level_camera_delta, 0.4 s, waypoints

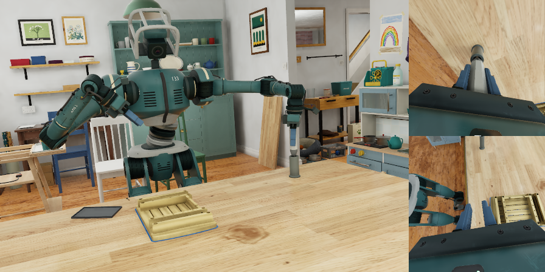R -254 148 1326, 65 71 26, 44 -8 -89, 24. L 348 298 1486, -7 100 3, -31 1 -95, 30. Base. Camera 447, -1 16 99, 100 8 0

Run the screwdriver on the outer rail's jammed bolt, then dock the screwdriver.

R500500500 L499511501500500500470 B500500500
